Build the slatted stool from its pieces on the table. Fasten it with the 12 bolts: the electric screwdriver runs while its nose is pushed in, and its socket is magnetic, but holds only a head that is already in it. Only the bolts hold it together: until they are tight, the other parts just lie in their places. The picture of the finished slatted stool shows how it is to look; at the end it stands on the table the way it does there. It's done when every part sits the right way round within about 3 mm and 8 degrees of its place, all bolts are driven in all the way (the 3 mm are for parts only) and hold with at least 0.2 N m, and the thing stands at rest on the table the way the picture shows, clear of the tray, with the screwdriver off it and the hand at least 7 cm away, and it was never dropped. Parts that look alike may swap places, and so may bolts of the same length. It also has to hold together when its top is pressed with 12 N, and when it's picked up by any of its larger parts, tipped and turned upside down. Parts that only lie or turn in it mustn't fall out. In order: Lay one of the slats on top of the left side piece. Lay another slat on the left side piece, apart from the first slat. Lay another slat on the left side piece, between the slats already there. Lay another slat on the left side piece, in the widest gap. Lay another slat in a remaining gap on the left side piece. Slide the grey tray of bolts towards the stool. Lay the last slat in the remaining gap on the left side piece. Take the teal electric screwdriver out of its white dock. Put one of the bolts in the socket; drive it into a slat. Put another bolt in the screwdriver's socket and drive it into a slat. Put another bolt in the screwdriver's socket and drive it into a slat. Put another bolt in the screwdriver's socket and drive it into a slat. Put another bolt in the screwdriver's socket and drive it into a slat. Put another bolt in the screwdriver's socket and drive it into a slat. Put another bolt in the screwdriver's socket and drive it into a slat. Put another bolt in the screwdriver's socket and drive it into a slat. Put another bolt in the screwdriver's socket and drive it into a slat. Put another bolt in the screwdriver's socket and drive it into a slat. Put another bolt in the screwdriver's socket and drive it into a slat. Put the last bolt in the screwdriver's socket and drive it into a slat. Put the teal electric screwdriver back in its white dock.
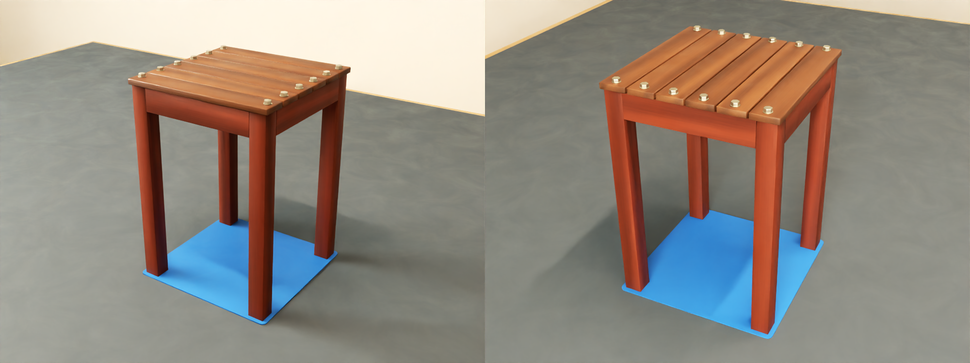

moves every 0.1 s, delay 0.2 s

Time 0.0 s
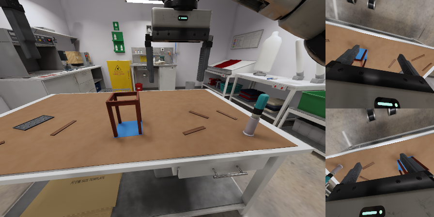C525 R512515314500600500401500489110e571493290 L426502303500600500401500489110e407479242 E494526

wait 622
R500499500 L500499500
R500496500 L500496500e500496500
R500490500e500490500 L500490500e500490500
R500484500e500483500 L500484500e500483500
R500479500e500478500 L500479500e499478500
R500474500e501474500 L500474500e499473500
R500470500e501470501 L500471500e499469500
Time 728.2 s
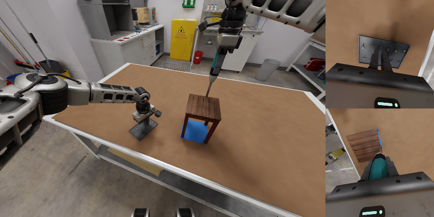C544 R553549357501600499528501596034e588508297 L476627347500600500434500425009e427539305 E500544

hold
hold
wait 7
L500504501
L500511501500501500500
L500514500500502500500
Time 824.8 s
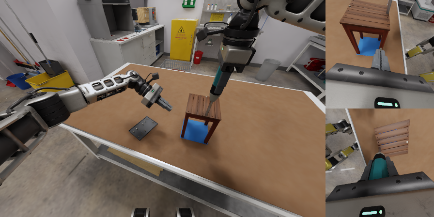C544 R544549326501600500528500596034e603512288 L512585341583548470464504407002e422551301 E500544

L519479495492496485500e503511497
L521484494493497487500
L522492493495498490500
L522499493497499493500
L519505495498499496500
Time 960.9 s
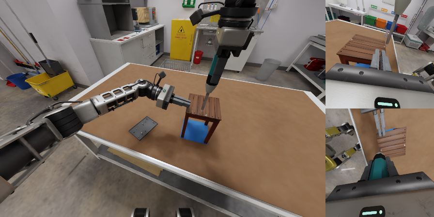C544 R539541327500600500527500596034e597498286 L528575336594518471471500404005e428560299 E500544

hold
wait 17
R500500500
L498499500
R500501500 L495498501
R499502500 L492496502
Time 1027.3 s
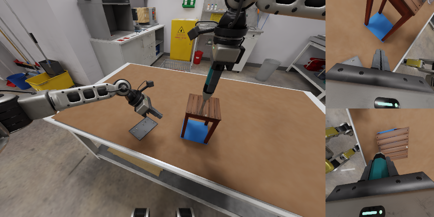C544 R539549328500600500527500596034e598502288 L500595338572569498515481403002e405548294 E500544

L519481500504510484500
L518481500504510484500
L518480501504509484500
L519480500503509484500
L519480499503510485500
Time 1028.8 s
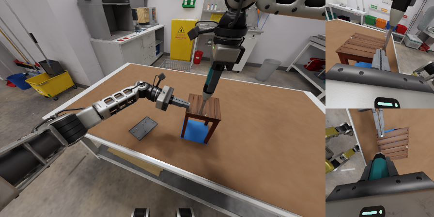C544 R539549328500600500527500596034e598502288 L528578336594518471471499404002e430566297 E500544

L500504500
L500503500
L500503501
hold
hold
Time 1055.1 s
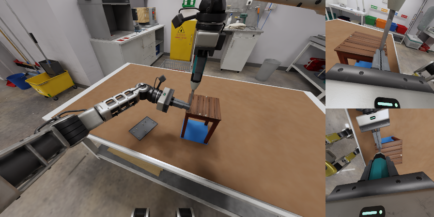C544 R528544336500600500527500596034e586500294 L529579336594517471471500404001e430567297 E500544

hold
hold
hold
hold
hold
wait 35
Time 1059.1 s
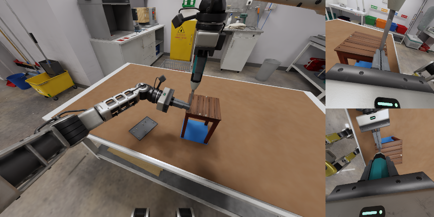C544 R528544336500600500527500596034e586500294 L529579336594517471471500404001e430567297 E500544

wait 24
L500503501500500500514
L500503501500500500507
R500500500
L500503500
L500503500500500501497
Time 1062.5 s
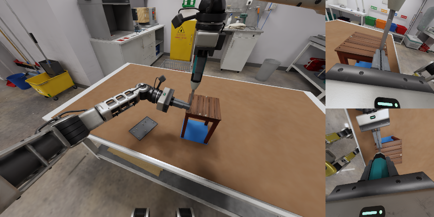C544 R529544336501600501527499596034e586499294 L529579336594516471471500404002e431567297 E500544

R500490501
R502491503
R505493505
R510495511
R516496518
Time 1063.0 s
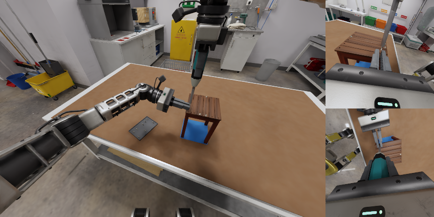C544 R529540337500600500527500596034e586498294 L529579336594516471471500404006e431567297 E500544

R522499525
R525500530
R526501531
R525502529
R522503523
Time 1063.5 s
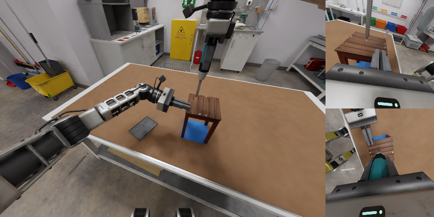C544 R539539348500600500527500596034e585501295 L529579336594516471471500404006e431567297 E500544

R517503517
R510502510
R504502504
hold
R500500500
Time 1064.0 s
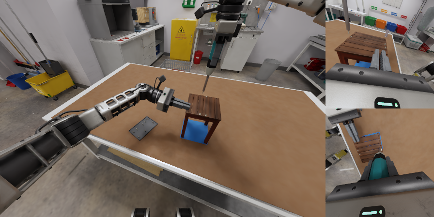C544 R548541358500600500527500596034e583503297 L529579336594516471471500404006e431567297 E500544

hold
hold
hold
hold
hold
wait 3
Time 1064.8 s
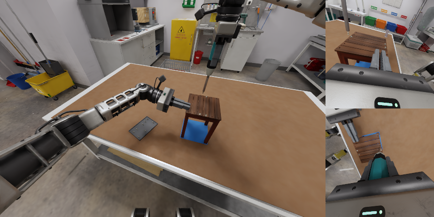C544 R548542358500600500527500596034e583503297 L529579336594516471471500404006e431567297 E500544

hold
hold
hold
hold
hold
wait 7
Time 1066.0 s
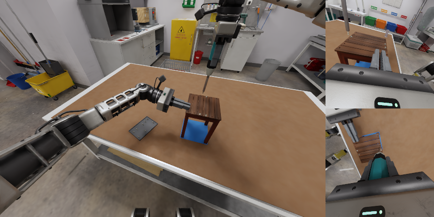C544 R548541358500600500527500596034e583503297 L529579336594516471471500404006e431567297 E500544

hold
hold
hold
hold
hold
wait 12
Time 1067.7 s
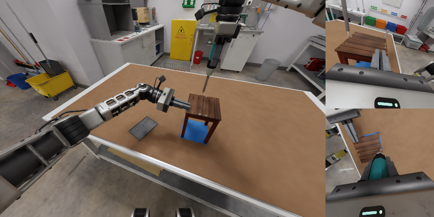C544 R548541358500600500527500596034e583503297 L529579336594516471471500404006e431567297 E500544

hold
hold
hold
hold
hold
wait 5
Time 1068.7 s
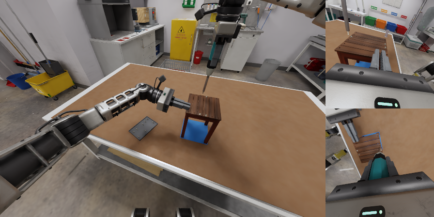C544 R548541358500600500527500596034e583503297 L529579336594516471471500404006e431567297 E500544

hold
hold
hold
hold
hold
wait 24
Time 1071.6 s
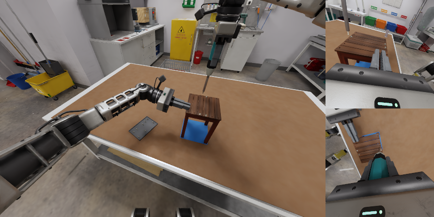C544 R548541358500600500527500596034e583503297 L529579336594516471471500404006e431567297 E500544

L499502499
L499499499
L500497500
L500494501
R500499500 L499493500
R500500500 L497495501
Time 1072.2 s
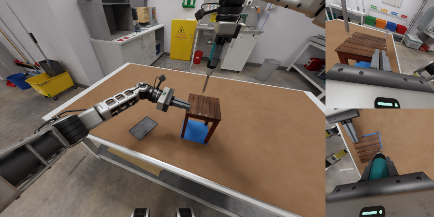C544 R548542358500600500527500596034e583503297 L529578336594517471471500404006e430566297 E500544

R499501501 L495497501
R499502501 L492496502
R499503500 L490496502501500501500
R499503500 L487498503501501502500
R499503500 L485501503502501503500
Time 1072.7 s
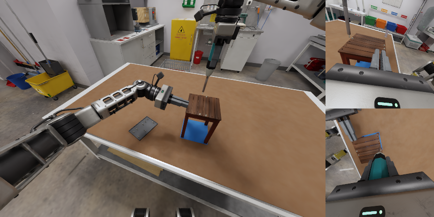C544 R548543358500600500527500596034e583504297 L525576337594518471471500404006e428565297 E500544

R499502500 L483506503504502506500
R500501500 L481511502506503510500
L479517502507504514500
R500500500 L478521500508504516503
R500500500 L478523500509504516500
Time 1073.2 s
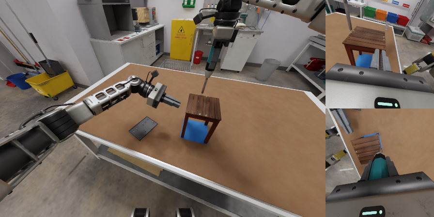C544 R548544358500600500527500596034e583504297 L515581339588537469466503406006e423560298 E500544

R500500499 L478523500509505517500e492483504
L478522501509505517500
L478522502509505517500
L477523501509505517500
L477522501509505517500
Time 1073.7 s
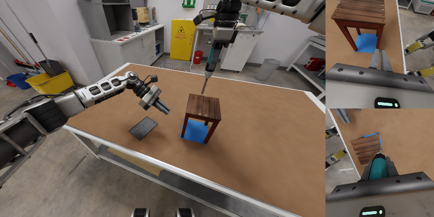C544 R548545358500600500527500596034e584505297 L504593339571564471457507410008e419553299 E500544

L477522501509504517500
L477522502509504516500
L477522502510505516500
L476521502509505517500
L475520502509505517500
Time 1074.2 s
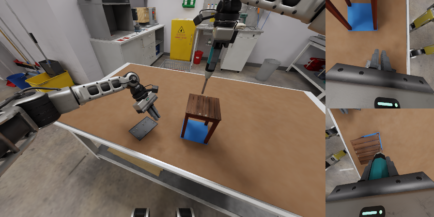C544 R548545358500600500527500596034e584505297 L490606340543588480446507416008e417548300 E500544

L475520503509505517500
L475520503509504517500
L477518502509504516500
L479518502508504515500
L482518502507504512500
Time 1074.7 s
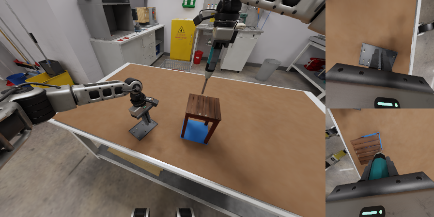C544 R548545358500600500527500596034e584505297 L477616341512599493438502422008e416545301 E500544

L487516502505503509500
L492515501503501506500
L497513500502500503500
L499511499
L499509500
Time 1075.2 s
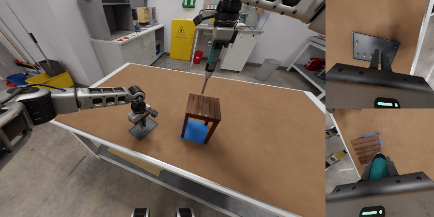C544 R548545358500600500527500596034e584505297 L472624342500600500435500424008e418546301 E500544

L500506500
L500503500
hold
hold
hold
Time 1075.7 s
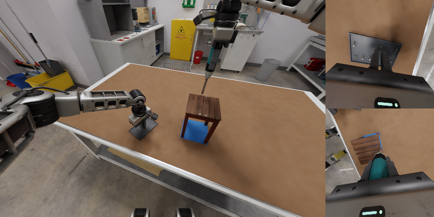C544 R548545358500600500527500596034e584505297 L472627342500600500435500424008e418547301 E500544

hold
hold
hold
hold
hold
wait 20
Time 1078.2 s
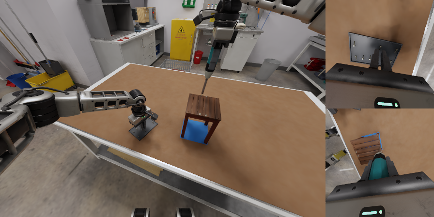C544 R548545358500600500527500596034e584505297 L472627342500600500435500424008e418547301 E500544

hold
hold
hold
hold
hold
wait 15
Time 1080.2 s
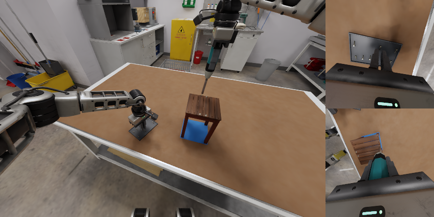C544 R548545358500600500527500596034e584505297 L472627342500600500435500424008e418547301 E500544

hold
hold
hold
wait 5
R500500499501500500500
R500501499
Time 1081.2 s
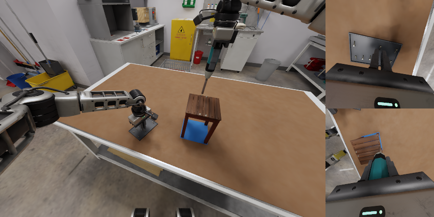C544 R548545358500600500527500596034e584505297 L472627342500600500435500424008e418547301 E500544

hold
hold
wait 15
R500500500
R500503500
hold
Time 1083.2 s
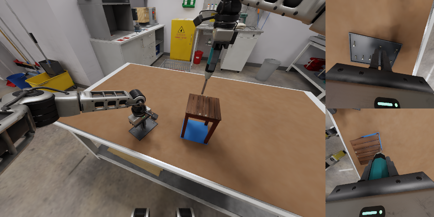C544 R548546358500600501527499596034e584505297 L472627342500600500435500424008e418547301 E500544

hold
hold
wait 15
R499499499
R498499499500500499500
hold
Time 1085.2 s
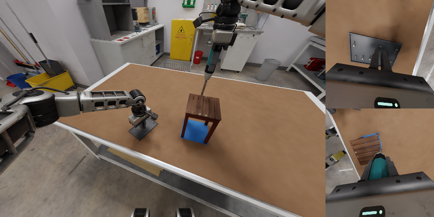C544 R548547358500600501527499596034e585505297 L472627342500600500435500424008e418547301 E500544

hold
hold
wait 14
R500501500
R500505500
R500508500
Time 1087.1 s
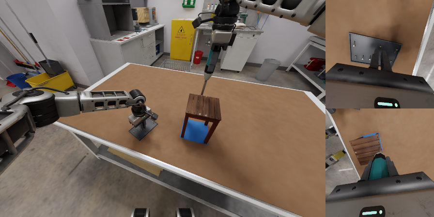C544 R547547358501600501527499596034e584505297 L472627342500600500435500424008e418547301 E500544

hold
hold
R500504500
hold
hold
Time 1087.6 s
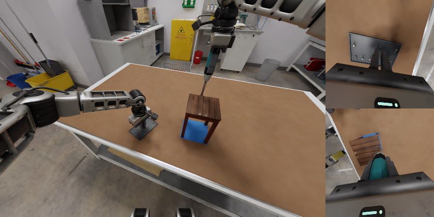C544 R548548358501600501527499596034e585506298 L472627342500600500435500424008e418547301 E500544

hold
hold
hold
hold
hold
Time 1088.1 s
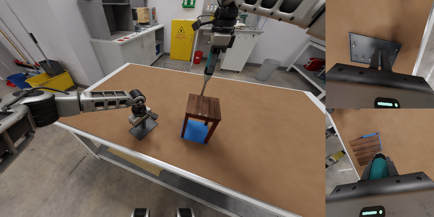C544 R547548358501600501527499596034e585506298 L472627342500600500435500424008e418547301 E500544

hold
hold
hold
hold
hold
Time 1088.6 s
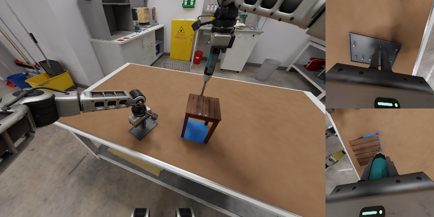C544 R547548358501600501527499596034e585506298 L472627342500600500435500424008e418547301 E500544

hold
hold
hold
hold
hold
